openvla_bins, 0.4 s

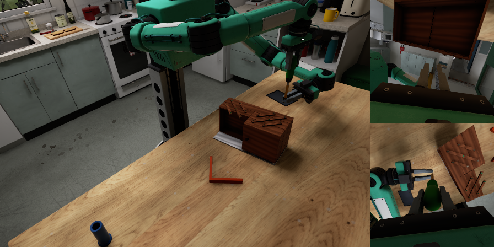R 425 -233 931, 10 79 61, -87 37 -33, 34. L 450 -110 1034, -91 40 -13, 36 55 -76, 15. Base. Camera 1544, -10 -78 -61

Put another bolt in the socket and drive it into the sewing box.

128 125 126 128 128 128 1 132 126 129 128 128 128 38 128 128 128
